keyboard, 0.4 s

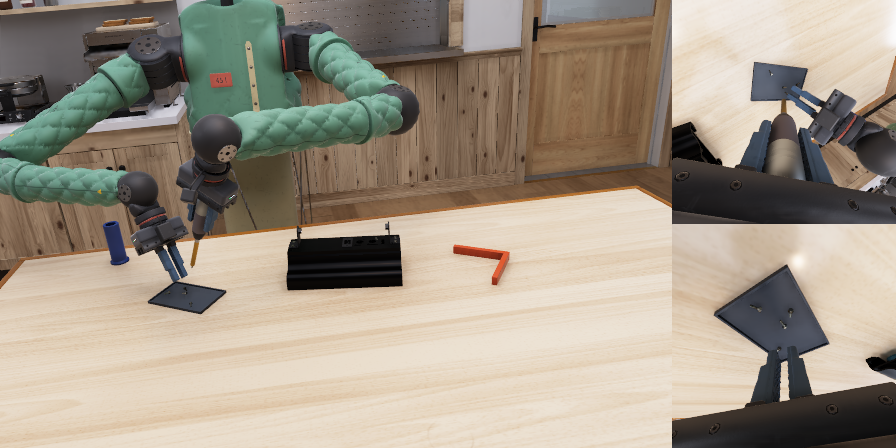R -399 576 1120, 37 86 -35, 69 0 72, 10. L -307 423 1054, -36 87 34, -79 -48 38, 31. Base. Camera 635, -3 39 92, 100 8 0

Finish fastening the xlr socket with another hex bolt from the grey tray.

R> a5 f2 w7 i8 j8 L> d67 r49 w24 k6 e3 l4 x10
